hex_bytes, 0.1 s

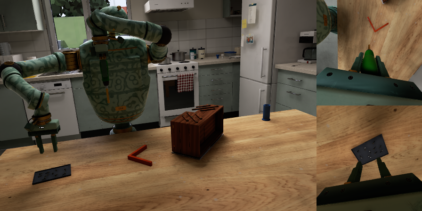R -482 420 900, -1 100 0, -99 -1 -14, 43. L -236 139 1017, 0 100 0, 20 0 -98, 35. Base. Camera 538, -2 28 96, 100 7 0

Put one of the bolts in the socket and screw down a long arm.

8207BE8AD8007FC8A5D87800800800800800800C6C800800800
